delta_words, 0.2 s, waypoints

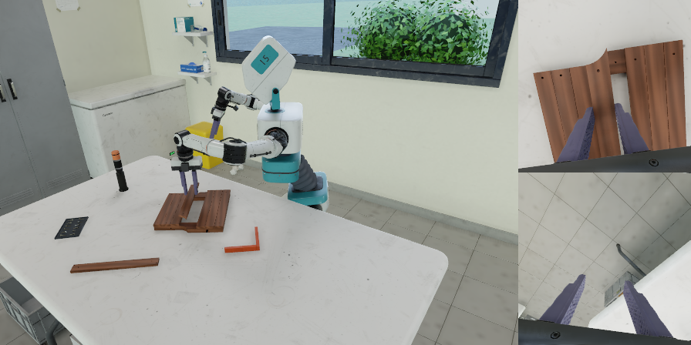R -300 731 2041, -34 94 5, -13 0 -99, 66. L -343 792 1464, 1 100 0, 100 -1 -2, 35. Base. Camera 875, -2 44 90, 100 4 0

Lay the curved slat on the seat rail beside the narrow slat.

R left 1 up 1 tipaway 0 L right 1 down 24 tipleft 4 close 15 B500500500
